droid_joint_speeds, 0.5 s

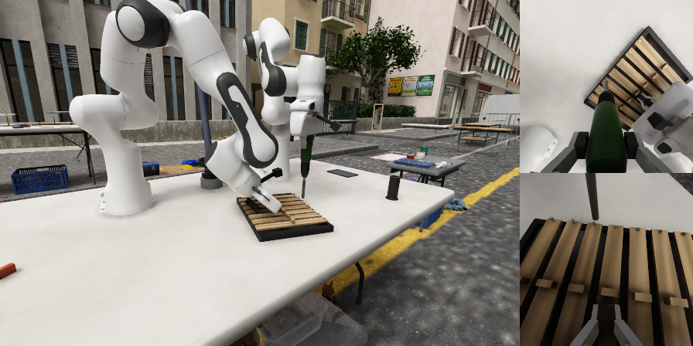R joints 8 33 33 131 137 20 1, 417 6 40, 18 70 -69, 97 -24 1, 0. L joints -20 -18 51 146 19 47 34, 436 142 239, 0 0 -100, 31 -95 0, 38. Camera 1008 -523 355, -76 61 -25, 62 78 2

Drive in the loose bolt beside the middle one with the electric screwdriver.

[0.00, 0.00, 0.00, 0.00, 0.00, 0.00, 0.00, 1.00, 0.01, -0.01, -0.01, 0.01, 0.01, -0.01, -0.01, 0.65]
